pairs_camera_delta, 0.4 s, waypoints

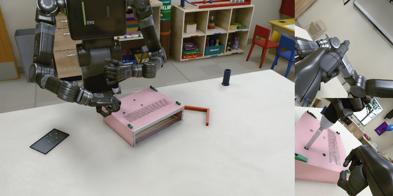R -145 70 1140, 37 77 52, 88 -47 7, 3, tips 17 34 106, 18 60 108, 7 44 74, -10 40 66, -21 39 60. L -203 -139 1171, -97 -19 16, 22 -41 89, 0, tips 66 -95 80, 22 -44 79, 5 -37 73, -11 -34 71, -30 -48 78. Base. Camera 792, 0 -85 -52

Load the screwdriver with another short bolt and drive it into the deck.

R: position x=+0 y=+0 z=+0 grip=+1 thumb thumb_x=+0 thumb_y=+0 thumb_z=+0 index index_x=+0 index_y=+0 index_z=-1 middle middle_x=+0 middle_y=-1 middle_z=+0 ring ring_x=+0 ring_y=+0 ring_z=+0 little little_x=+0 little_y=+0 little_z=+0 | L: position x=+2 y=+1 z=+1 rotation rx=+0.0 ry=+0.0 rz=+0.1 thumb thumb_x=-2 thumb_y=-1 thumb_z=+0 index index_x=-1 index_y=-1 index_z=-2 middle middle_x=+0 middle_y=-2 middle_z=-4 ring ring_x=+0 ring_y=-1 ring_z=-4 little little_x=+0 little_y=+0 little_z=-1 | base forward=+0 left=+0 turn_left=+0.0
